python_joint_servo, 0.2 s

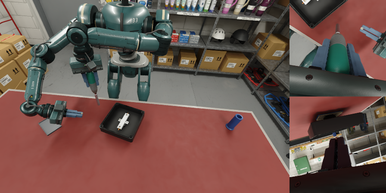R joints 66 38 -91 51 -26 81 71, 505 -173 102, -23 90 -38, -97 -22 6, 3. L joints 96 -2 -81 70 -88 100 98, 464 -78 292, 1 0 -100, 42 -91 0, 30. Torso joints 396. Base. Camera 900 166 677, -70 -2 -71, -7 100 5
right.servo_j([1.147, 0.670, -1.583, 0.891, -0.452, 1.419, 1.243])
right.gripper.move(0.003)
left.servo_j([1.674, -0.037, -1.413, 1.223, -1.531, 1.747, 1.703])
left.gripper.move(0.030)
torso.move(0.396)
base.move(0.000, 0.000, 0.000)

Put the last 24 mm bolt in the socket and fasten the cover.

right.servo_j([1.065, 0.583, -1.500, 0.811, -0.340, 1.493, 1.154])
right.gripper.move(0.000)
left.servo_j([1.675, -0.037, -1.412, 1.224, -1.530, 1.748, 1.703])
left.gripper.move(0.000)
